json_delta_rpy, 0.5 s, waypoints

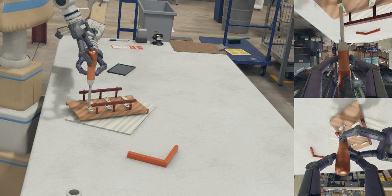R 434 -214 223, 44 6 -89, -13 99 0, 29, tips 0 -23 145, 0 22 145. L 432 -209 174, 37 -88 -31, 92 39 0, 23, tips 0 22 145, 0 -18 145. Base. Camera 1030 -1779 739, -22 91 -36, 96 27 9

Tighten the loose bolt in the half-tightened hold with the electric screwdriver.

{"right": {"position": {"x": 0.0, "y": 0.0, "z": -6.0}, "rotation": {"roll": -0.8, "pitch": -0.2, "yaw": 0.1}, "grip": 0.11, "thumb": {"thumb_x": 0.0, "thumb_y": 22.3, "thumb_z": -9.2}, "index": {"index_x": 0.0, "index_y": -32.1, "index_z": -15.0}}, "left": {"position": {"x": 0.0, "y": 0.0, "z": -6.0}, "rotation": {"roll": 0.2, "pitch": 0.0, "yaw": -0.4}, "grip": 0.07, "thumb": {"thumb_x": 0.0, "thumb_y": -23.1, "thumb_z": -9.0}, "index": {"index_x": 0.0, "index_y": 30.9, "index_z": -15.0}}, "base": {"forward": -0.3, "left": 0.7, "turn_left": 0.0}}
